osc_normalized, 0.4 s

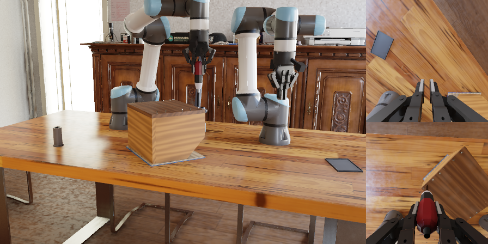R 432 145 375, 0 0 -100, 5 -100 0, 30. L 482 480 301, 0 0 -100, 75 -67 0, 10. Camera 1868 602 491, -92 -33 -22, -34 94 0

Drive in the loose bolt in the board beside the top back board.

[0.006, 0.003, -0.057, 0.000, 0.000, 0.000, 0.97, 0.000, 0.000, 0.000, 0.000, 0.000, 0.000, 0.76]
